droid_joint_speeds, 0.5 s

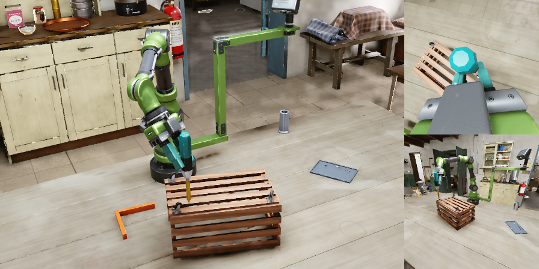R joints 38 7 8 95 15 71 -88, 440 -129 309, 54 28 -80, 45 -89 -1, 29. Camera 1514 -548 981, -81 36 -46, 42 90 -4

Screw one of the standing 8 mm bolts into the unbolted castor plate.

[0.08, 0.13, -0.03, -0.03, 0.02, 0.10, -0.31, 1.00]
